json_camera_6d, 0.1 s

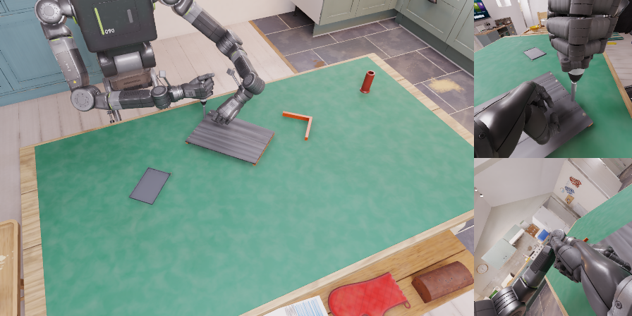R -104 -336 1413, 60 -64 48, 79 39 -46, 0, tips 61 97 79, 22 39 70, 5 38 71, -11 35 68, -28 43 72. L -81 -174 1493, -38 35 85, 60 -61 52, 3, tips 17 -33 106, 18 -60 108, 7 -43 74, -10 -41 66, -21 -39 60. Base. Camera 1826, 1 -65 -76
{"right": {"position": [-0.104, -0.336, 1.413], "rotation": [-0.108, -0.659, -0.744, 0.793, 0.394, -0.464], "gripper": 0.000, "thumb": [0.061, 0.097, 0.079], "index": [0.022, 0.039, 0.070], "middle": [0.005, 0.038, 0.071], "ring": [-0.011, 0.035, 0.068], "little": [-0.028, 0.043, 0.072]}, "left": {"position": [-0.081, -0.174, 1.493], "rotation": [-0.701, -0.713, -0.019, 0.601, -0.605, 0.522], "gripper": 0.003, "thumb": [0.017, -0.033, 0.106], "index": [0.018, -0.060, 0.108], "middle": [0.007, -0.043, 0.074], "ring": [-0.010, -0.041, 0.066], "little": [-0.021, -0.039, 0.060]}, "base": [0.000, 0.000, 0.000]}

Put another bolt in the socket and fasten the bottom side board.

{"right": {"position": [-0.104, -0.333, 1.416], "rotation": [-0.113, -0.649, -0.753, 0.792, 0.398, -0.462], "gripper": 0.000, "thumb": [0.060, 0.097, 0.079], "index": [0.022, 0.041, 0.066], "middle": [0.005, 0.041, 0.065], "ring": [-0.012, 0.037, 0.063], "little": [-0.028, 0.043, 0.070]}, "left": {"position": [-0.081, -0.174, 1.493], "rotation": [-0.701, -0.713, -0.020, 0.601, -0.606, 0.521], "gripper": 0.004, "thumb": [0.017, -0.033, 0.106], "index": [0.018, -0.060, 0.108], "middle": [0.007, -0.043, 0.074], "ring": [-0.010, -0.041, 0.066], "little": [-0.021, -0.039, 0.060]}, "base": [0.000, 0.000, 0.000]}
